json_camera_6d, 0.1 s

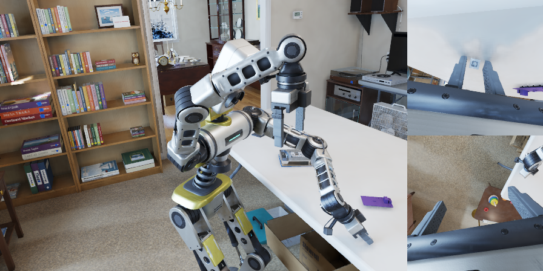R 217 -5 789, 8 92 37, 62 -34 70, 110. L 588 367 1131, 70 67 24, 4 -37 93, 30. Base. Camera 1580, -8 -93 -37
{"right": {"position": [0.217, -0.005, 0.789], "rotation": [-0.777, -0.175, 0.604, 0.624, -0.338, 0.705], "gripper": 0.110}, "left": {"position": [0.588, 0.367, 1.131], "rotation": [-0.713, 0.640, 0.287, 0.037, -0.375, 0.926], "gripper": 0.030}, "base": [0.000, 0.000, 0.000]}

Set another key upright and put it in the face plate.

{"right": {"position": [0.217, -0.005, 0.789], "rotation": [-0.777, -0.175, 0.604, 0.624, -0.338, 0.705], "gripper": 0.110}, "left": {"position": [0.588, 0.367, 1.131], "rotation": [-0.715, 0.637, 0.287, 0.046, -0.368, 0.929], "gripper": 0.014}, "base": [0.000, 0.000, 0.000]}
